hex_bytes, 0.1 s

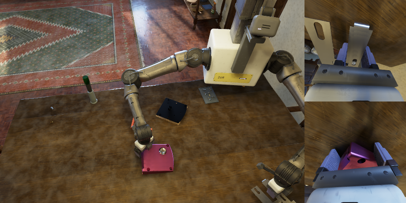R -58 1075 536, -1 100 0, 68 1 73, 92. L 561 1014 284, 8 99 -15, 89 0 46, 39. Base. Camera 1095, -1 77 63, 100 1 0

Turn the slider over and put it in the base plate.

7FD8067F180080080005B800800800800800800B47800800800
